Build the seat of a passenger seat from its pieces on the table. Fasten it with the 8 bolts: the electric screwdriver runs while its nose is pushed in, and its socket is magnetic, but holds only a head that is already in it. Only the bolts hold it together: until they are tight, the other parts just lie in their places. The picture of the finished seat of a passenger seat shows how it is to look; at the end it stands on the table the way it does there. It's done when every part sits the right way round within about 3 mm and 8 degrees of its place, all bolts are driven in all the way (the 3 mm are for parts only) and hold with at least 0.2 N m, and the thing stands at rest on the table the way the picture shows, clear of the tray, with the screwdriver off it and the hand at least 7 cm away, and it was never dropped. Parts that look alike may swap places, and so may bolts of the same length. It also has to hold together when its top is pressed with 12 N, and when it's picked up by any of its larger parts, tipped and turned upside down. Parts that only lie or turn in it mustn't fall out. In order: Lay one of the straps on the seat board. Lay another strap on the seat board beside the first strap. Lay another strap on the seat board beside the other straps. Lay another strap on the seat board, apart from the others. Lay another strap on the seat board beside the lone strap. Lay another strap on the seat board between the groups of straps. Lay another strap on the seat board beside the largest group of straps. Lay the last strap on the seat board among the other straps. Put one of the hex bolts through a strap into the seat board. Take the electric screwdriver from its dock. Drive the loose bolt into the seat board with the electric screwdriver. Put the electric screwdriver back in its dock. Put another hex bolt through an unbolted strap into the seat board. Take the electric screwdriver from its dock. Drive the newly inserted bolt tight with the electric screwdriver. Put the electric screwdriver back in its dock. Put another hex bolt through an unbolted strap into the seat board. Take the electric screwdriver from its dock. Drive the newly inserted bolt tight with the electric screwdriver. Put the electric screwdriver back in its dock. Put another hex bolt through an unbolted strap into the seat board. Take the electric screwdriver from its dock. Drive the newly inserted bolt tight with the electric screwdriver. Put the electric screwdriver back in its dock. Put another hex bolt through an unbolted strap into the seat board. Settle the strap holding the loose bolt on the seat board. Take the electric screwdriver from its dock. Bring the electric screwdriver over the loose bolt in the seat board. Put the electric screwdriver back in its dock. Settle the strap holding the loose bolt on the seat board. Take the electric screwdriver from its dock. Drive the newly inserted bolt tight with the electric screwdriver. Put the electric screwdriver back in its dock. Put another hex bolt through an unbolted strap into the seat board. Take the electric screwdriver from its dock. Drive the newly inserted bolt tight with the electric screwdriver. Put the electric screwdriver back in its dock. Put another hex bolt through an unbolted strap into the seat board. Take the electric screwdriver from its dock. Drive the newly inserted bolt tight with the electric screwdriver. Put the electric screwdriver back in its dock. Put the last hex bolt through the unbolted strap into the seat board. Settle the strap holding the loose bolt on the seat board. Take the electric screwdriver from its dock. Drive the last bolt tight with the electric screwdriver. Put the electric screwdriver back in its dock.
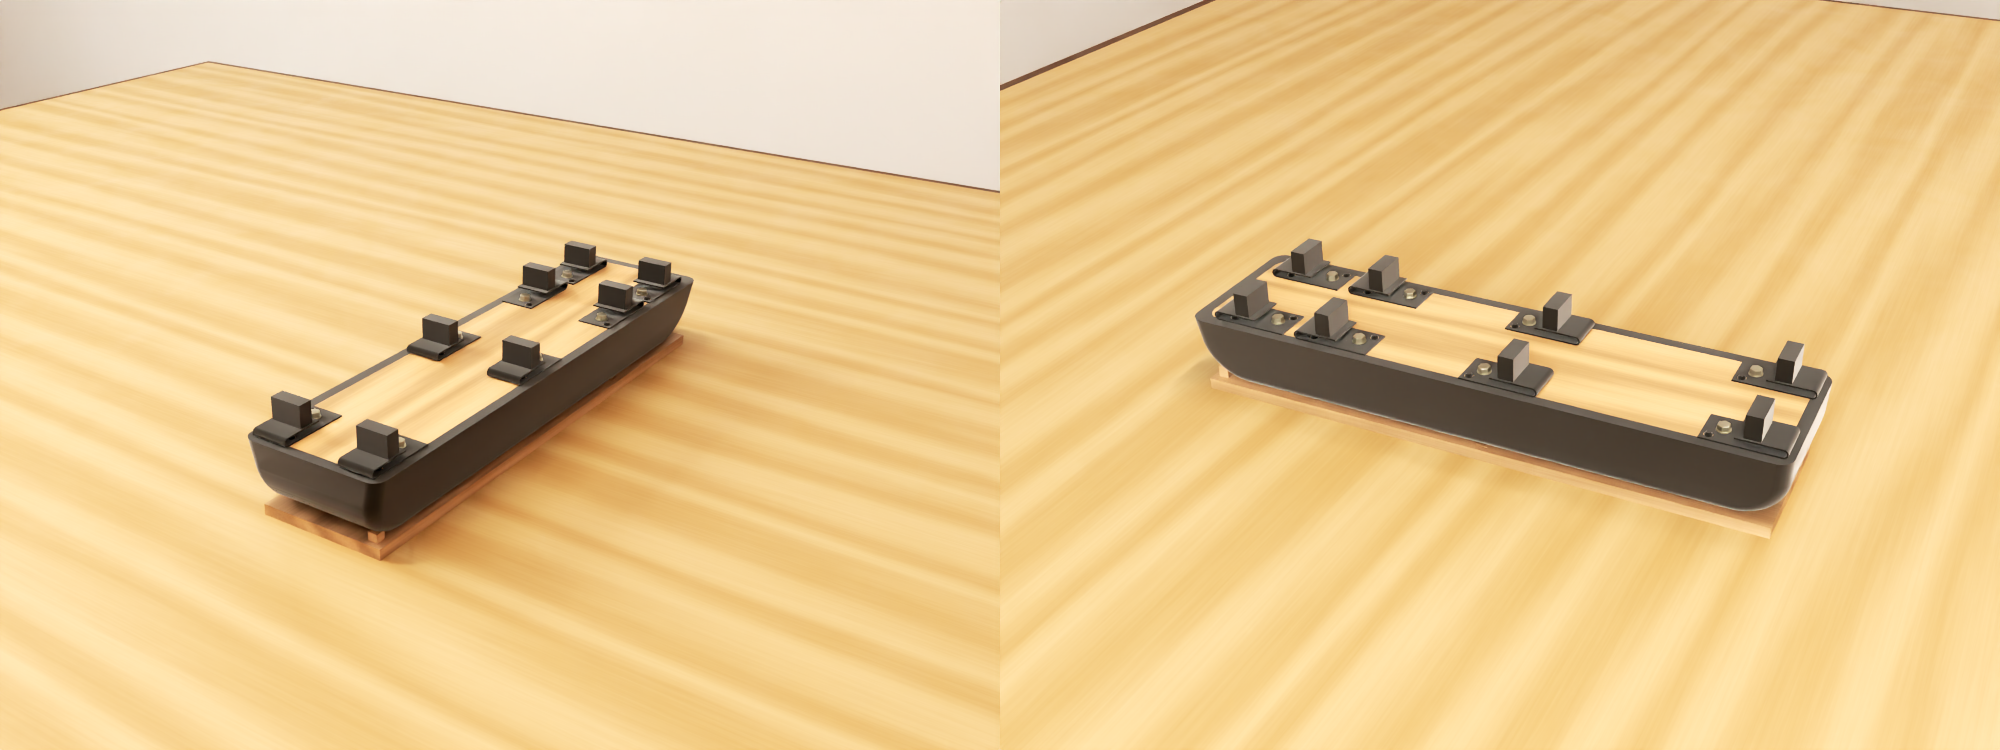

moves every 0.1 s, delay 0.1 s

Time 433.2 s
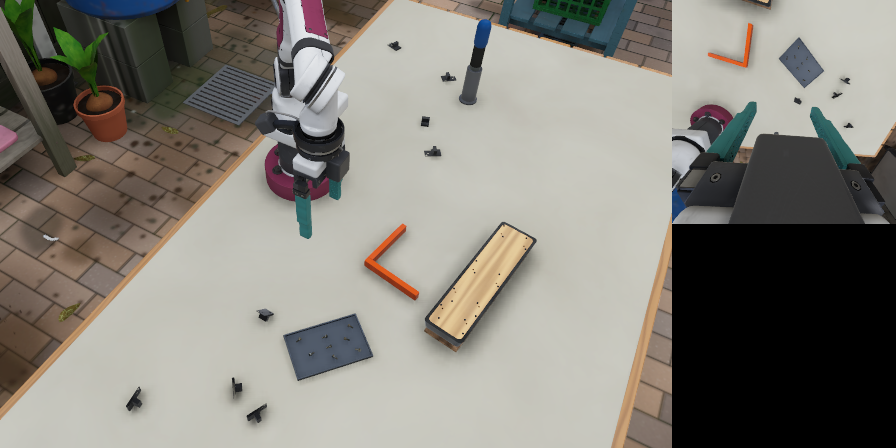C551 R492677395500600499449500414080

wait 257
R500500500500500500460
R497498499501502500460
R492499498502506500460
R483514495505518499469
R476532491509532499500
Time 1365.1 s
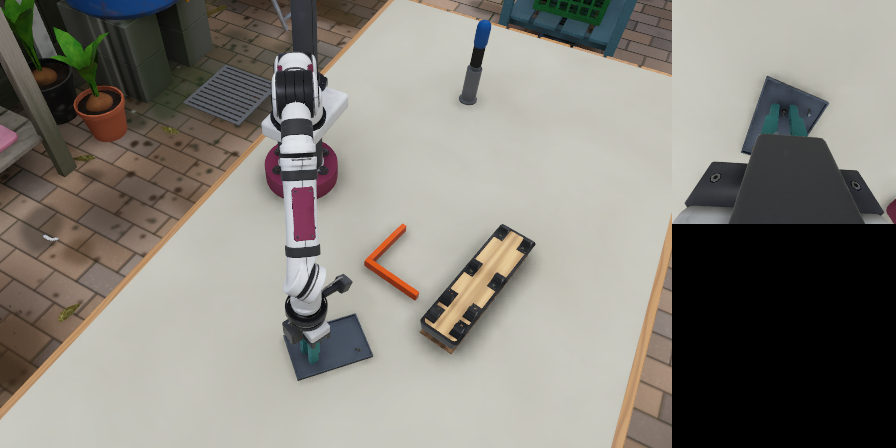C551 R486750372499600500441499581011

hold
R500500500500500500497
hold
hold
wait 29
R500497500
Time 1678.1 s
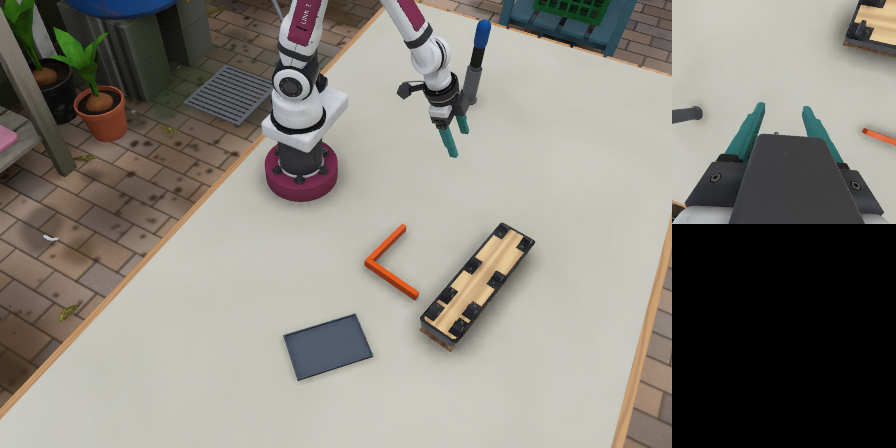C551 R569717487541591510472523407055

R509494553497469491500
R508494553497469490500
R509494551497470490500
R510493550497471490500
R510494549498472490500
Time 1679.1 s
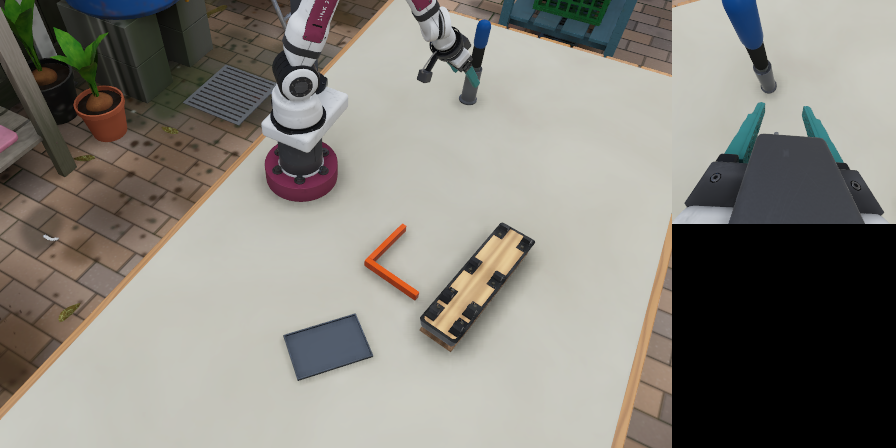C551 R581714541545578543567502426055

R518504549500488495500
R521507544501494497500
R519508534
R517507523
R513505513
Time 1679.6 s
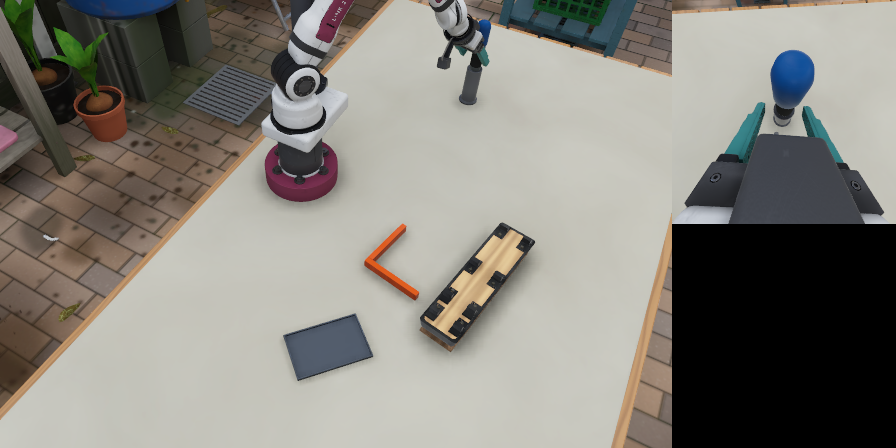C551 R590718559544577547573500432055

R509503507
R505501504
R502500502500500499460
R501500500500500499460
R500500500500500500460
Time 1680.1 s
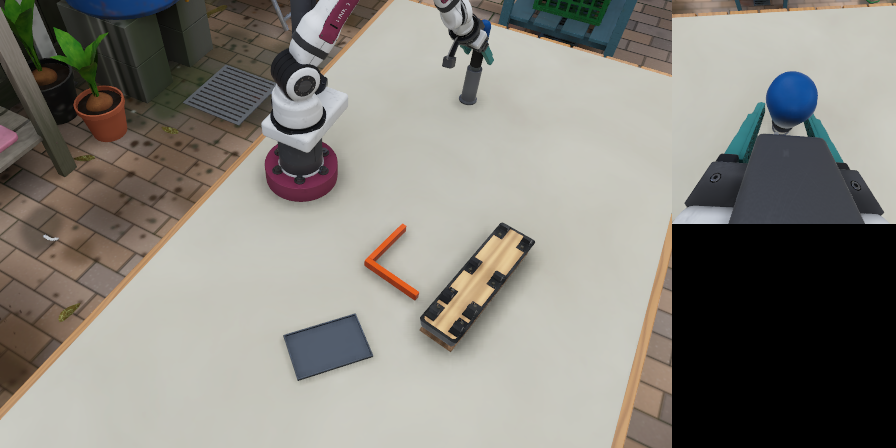C551 R592719561544576547573500432045

R500500500500500500460
R500499500500500500469
hold
hold
hold
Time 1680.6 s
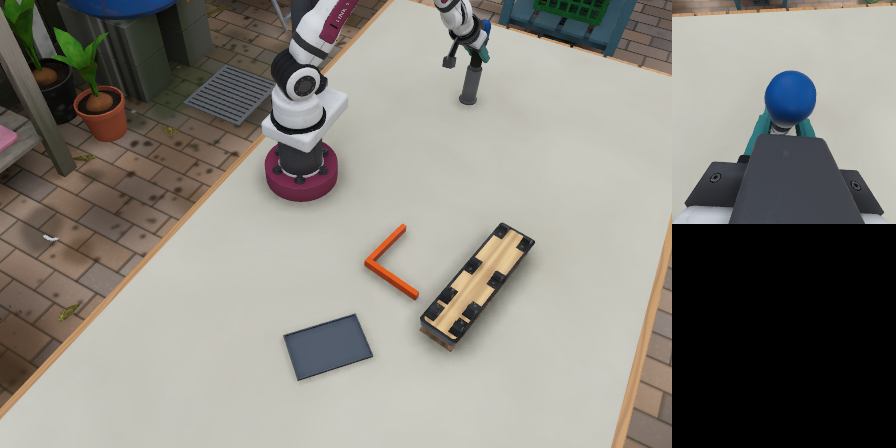C551 R593719561544576547573499432029

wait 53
R500496501
R500488500
R501479499
R500472499
R500467499
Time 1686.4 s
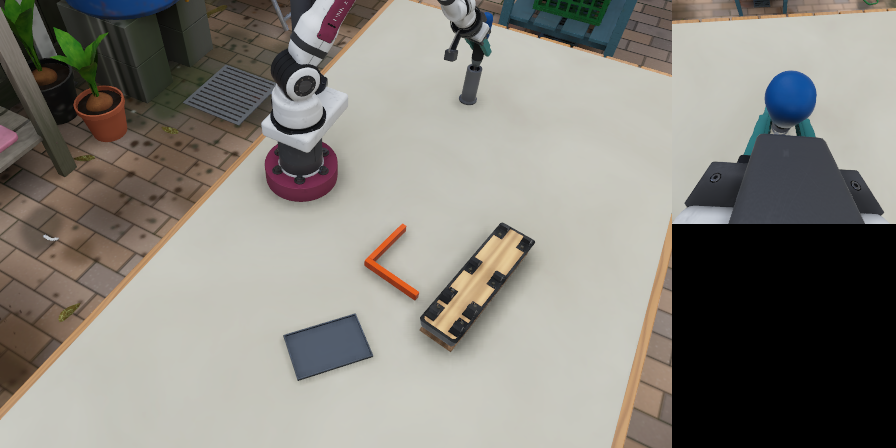C551 R592711560544577547573500432029

R501463499
R501462495
R498464487500501500500
R496472477500503500500
R494486462498507501500
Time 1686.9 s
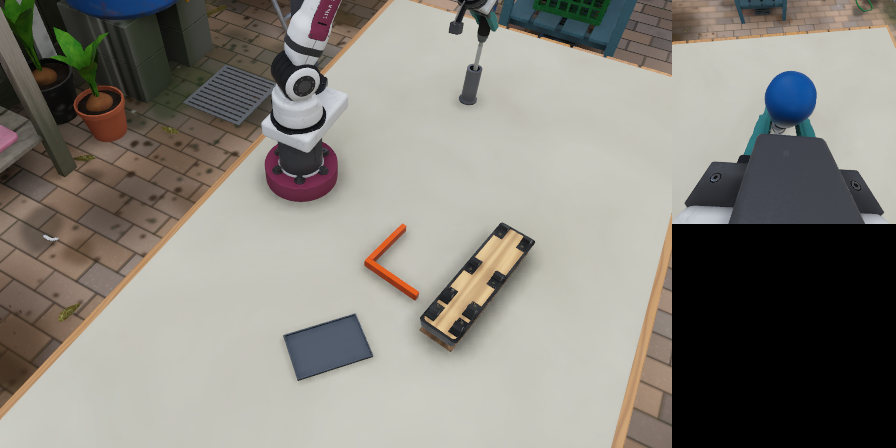C551 R591692552546576546571500429029

R494495455498512502500
R496499451497518503500
R497500450496521504500
R497500449496523504500
R496500449497525504500
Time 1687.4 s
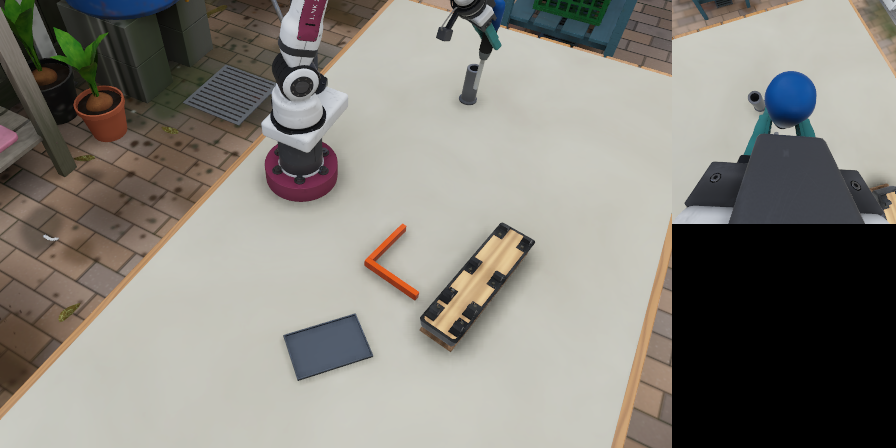C551 R588692526553581524541500409028

R495500448497527504500
R494500448496527504500
R495500448496527503500
R495500448497527503500
R494499448497527502500
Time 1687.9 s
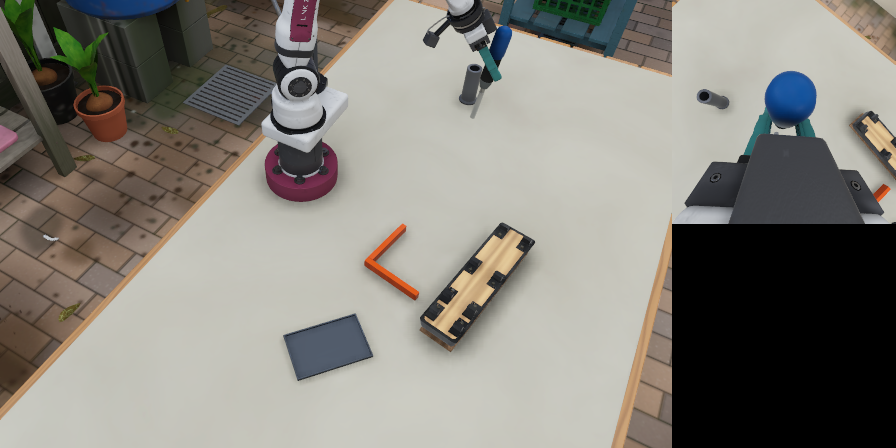C551 R585692498552585494492497400029

R493499448496527502500
R494498449496527502500
R493499450496527502500
R490502450496527502500
R488501449496527501500
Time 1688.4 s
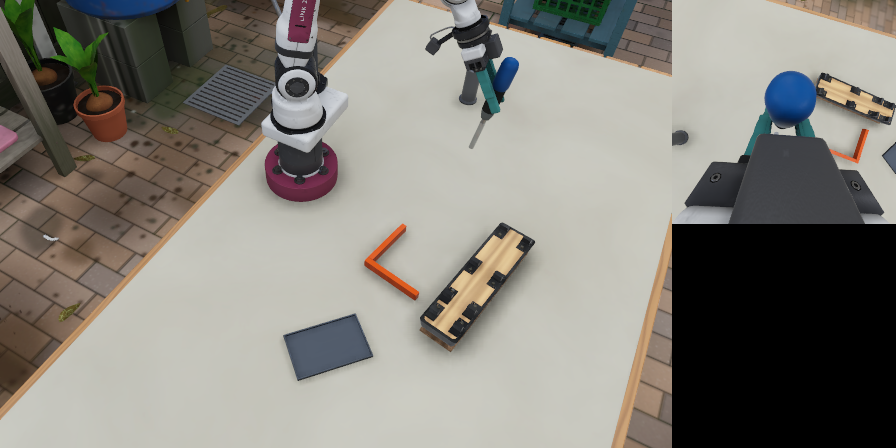C551 R580692472540586467450491414029

R504499520501490499500
hold
hold
hold
hold
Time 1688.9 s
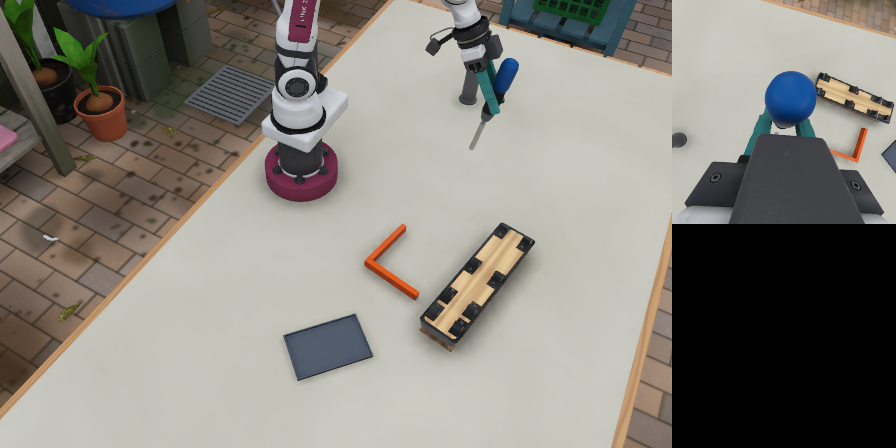C551 R582692477544585472457492410029

R500498501
hold
hold
R498500493500503500500
R496501483499508501500
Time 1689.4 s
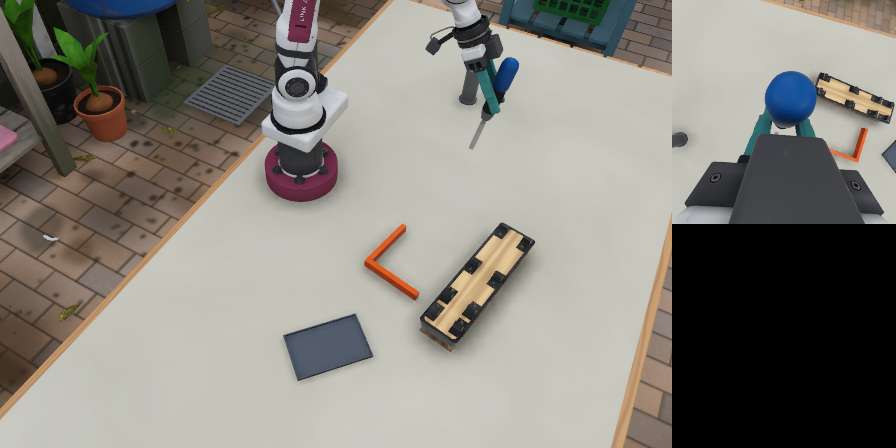C551 R581692476543585471456492411029

R494501477499512501500
R493500476498513500500
R490499468497516501500
R487499457497522501500
R487499451496526500500
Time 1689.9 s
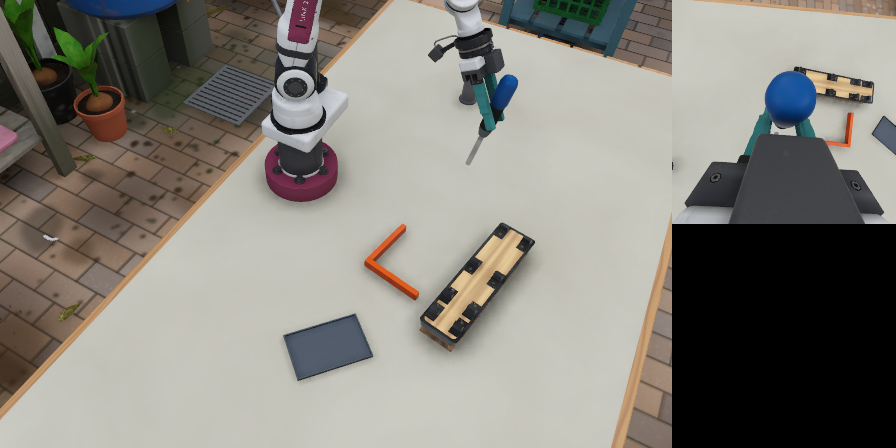C551 R576692460531585458432489427029

R488500450495527500500
R488501449495527501500
R487501449494527501500
R486502449493527500500
R487502451493527500500
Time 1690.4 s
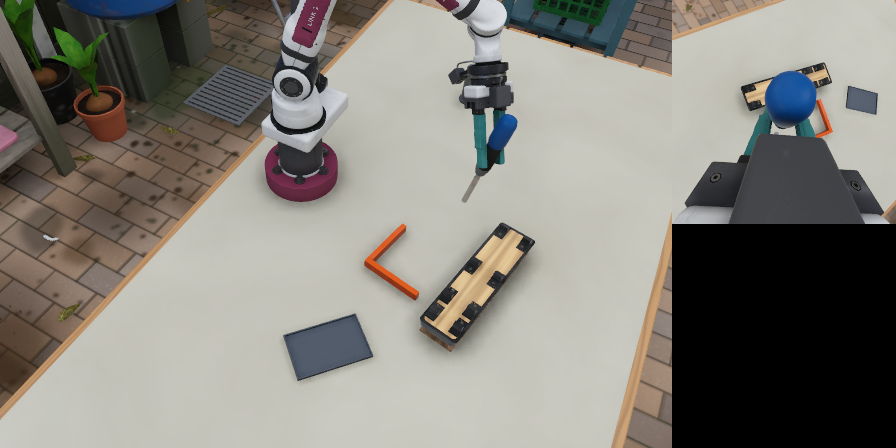C551 R568693429501581441404484476028

R489503452493526500500
R489504452493526500500
R488505453493524500500
R488507454493522501500
R489508462493519501500
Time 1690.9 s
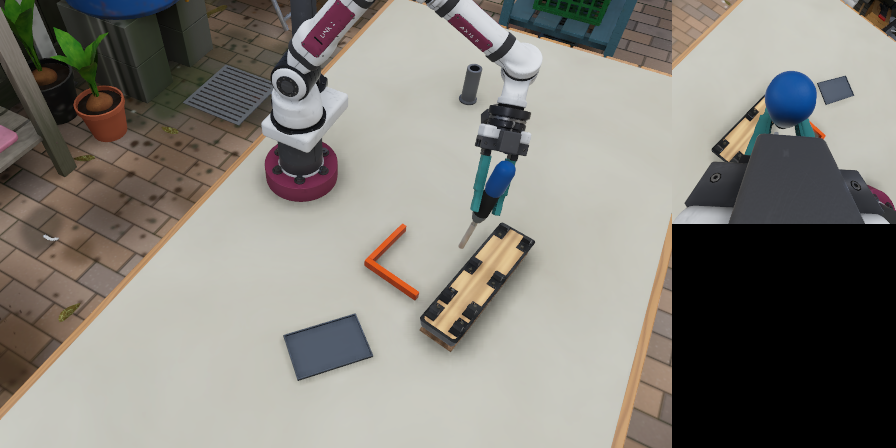C551 R562696406474575438403482519028

R492510472494514501500
R495509482496509500500
R497507491498504500500
R499505497
hold
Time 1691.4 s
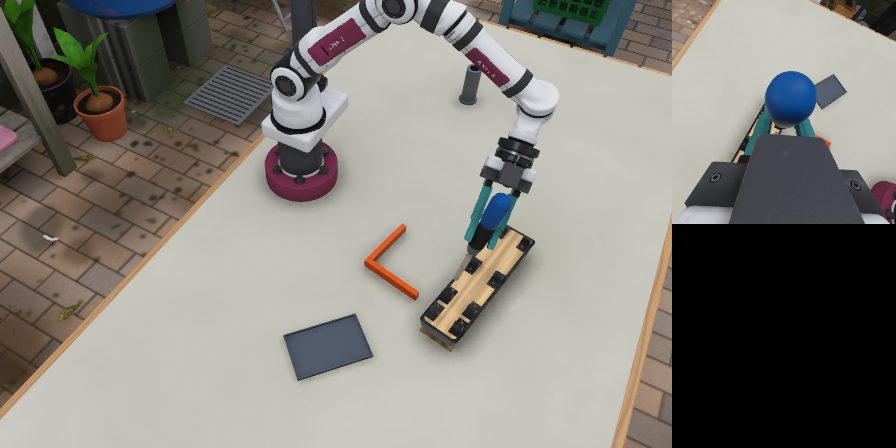C551 R559701398465571439407483534029

hold
hold
R500499500500501500500
hold
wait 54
R500501500
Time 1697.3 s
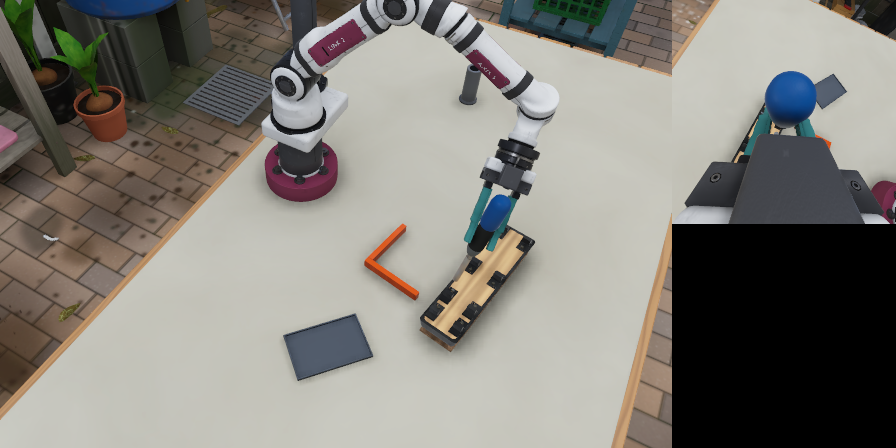C551 R559701398464571439408483535029

R500504500
R500505500
R501505500
R501506499
R500505499
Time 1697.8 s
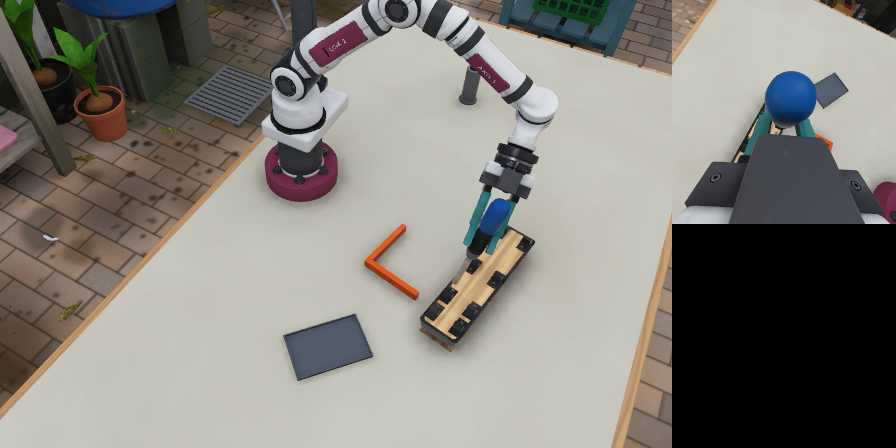C551 R559704397464571439408483535029

R500505499
R500505499
R500504499
R501504500
R501503500
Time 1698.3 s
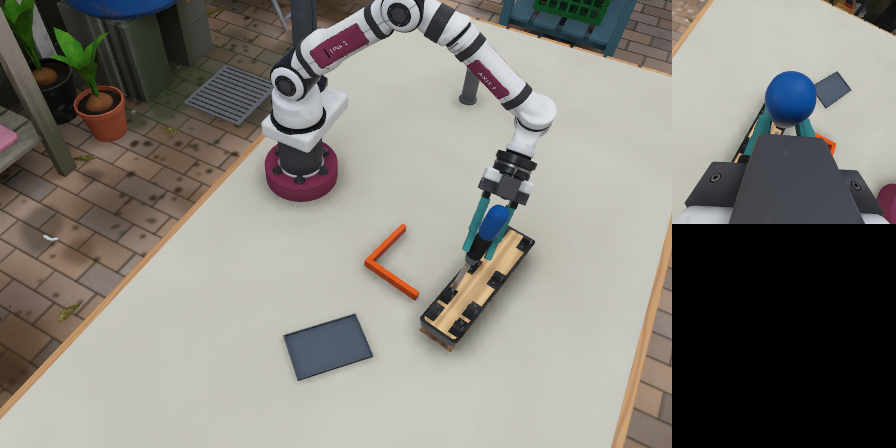C551 R559707397464571439408483535029

R500502500
R500502500
R500502500
R500502500
R499502500
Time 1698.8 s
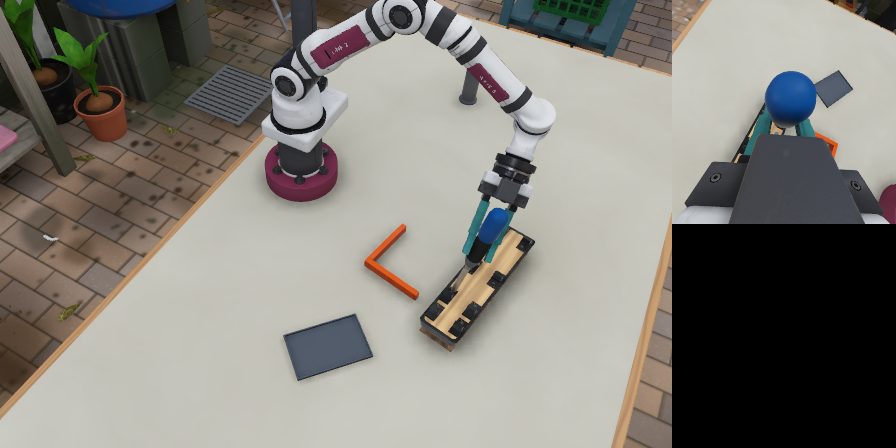C551 R559709397464571439408483535029

hold
R500502500
R499503500
R499503500
R499503500
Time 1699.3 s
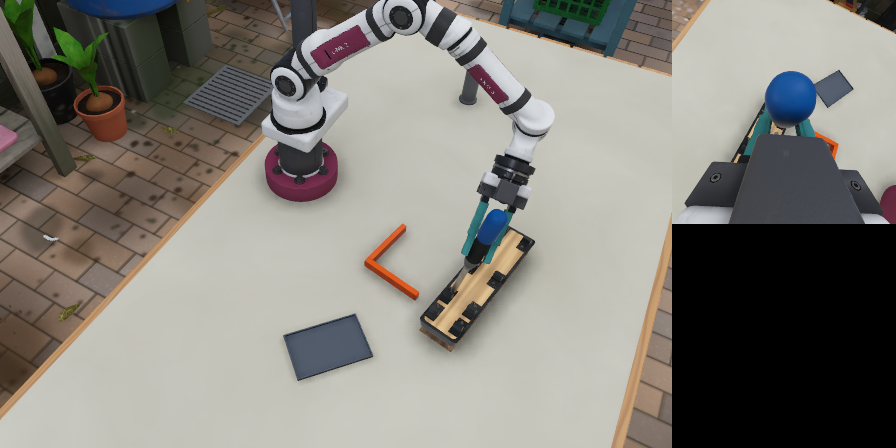C551 R559709397464571439408483535029

hold
R500503500
hold
hold
R499501501
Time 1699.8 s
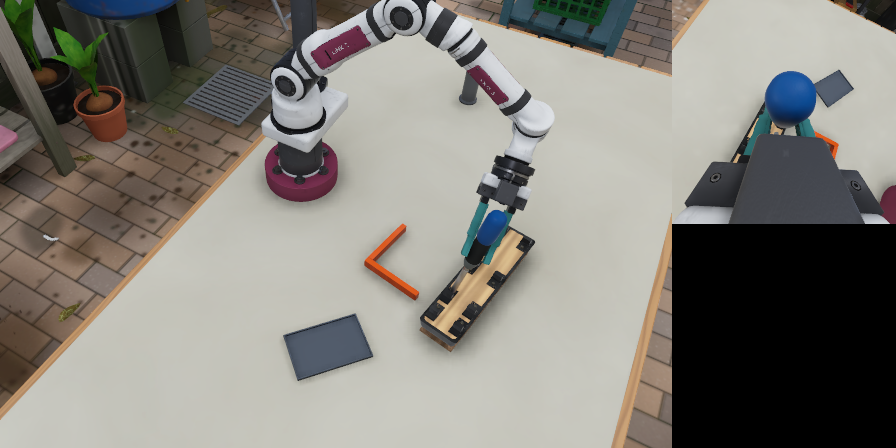C551 R559710397464571439408483535029

hold
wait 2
R499502500
R498502499
R496502499501500499500
R494501499500500498500
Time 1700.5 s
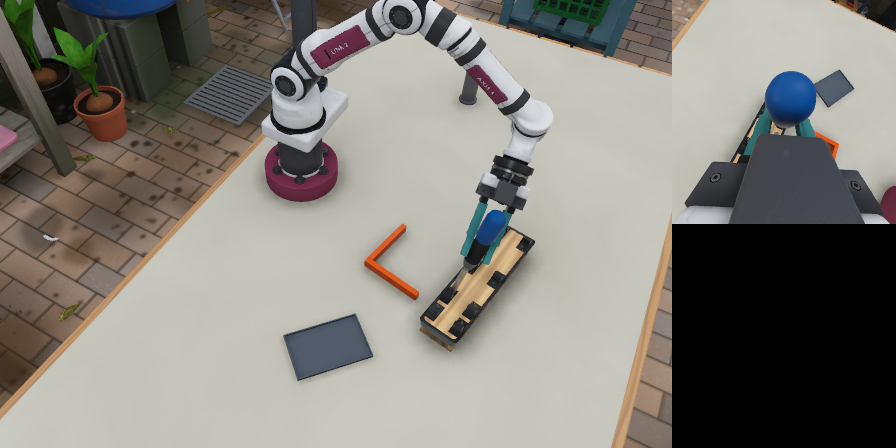C551 R558710397466572439407485534029

R493501499500500497500
R493501499500500498500
R493501499500500498500
R493501500500501498500
R493502499500501498500
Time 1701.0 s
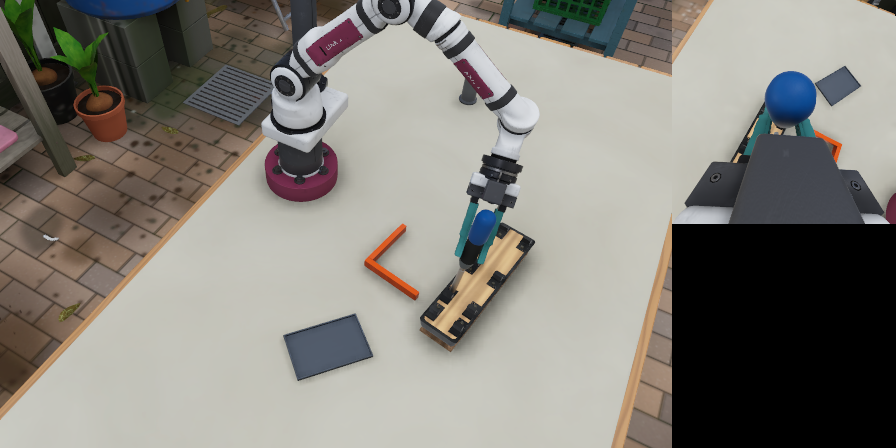C551 R556709396472574439406492534029

R493502499500500498500
R494502499500500497500
R494502500500501497500
R496502500501501497500
hold
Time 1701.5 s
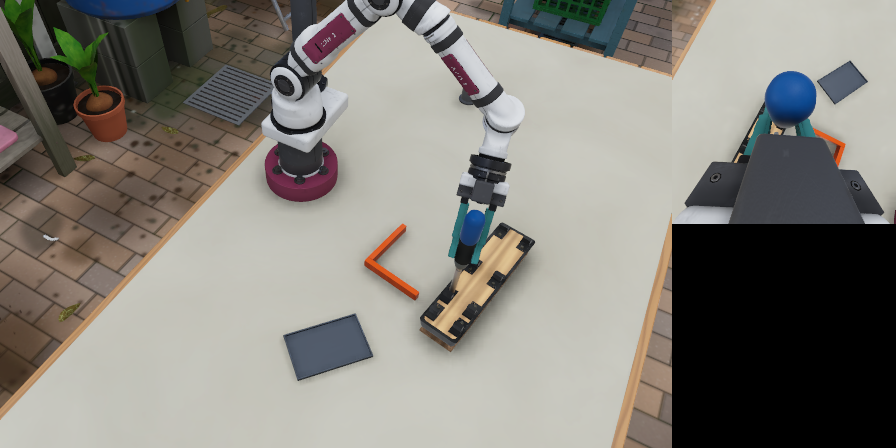C551 R553709396477577440406499534029

R499502500500500499500
R499502500
R499502500
hold
R500503500
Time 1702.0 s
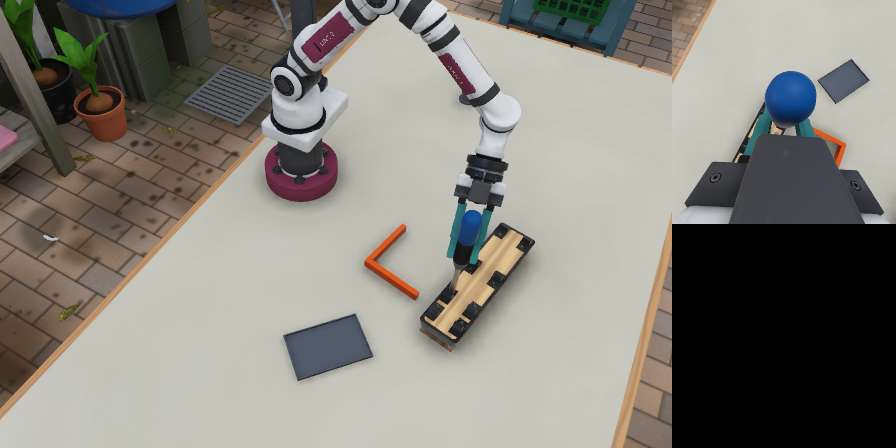C551 R553710396478577440406500534029

hold
hold
hold
hold
R500503500
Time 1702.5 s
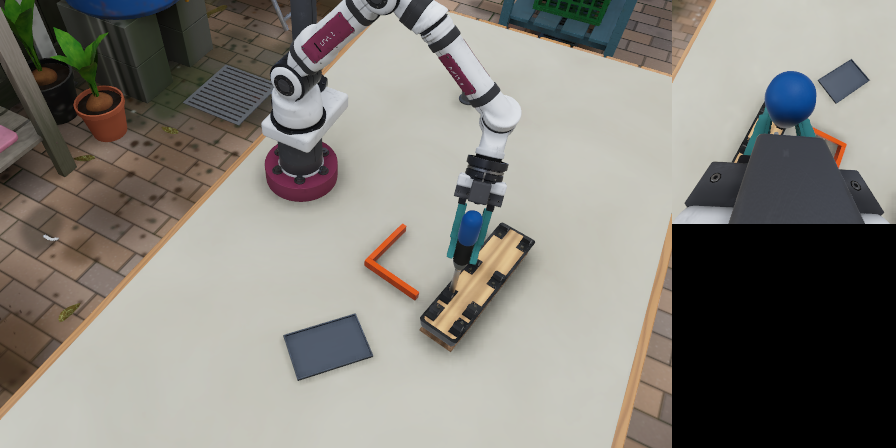C551 R553710396478577440406500534029

hold
hold
R500503500
hold
hold
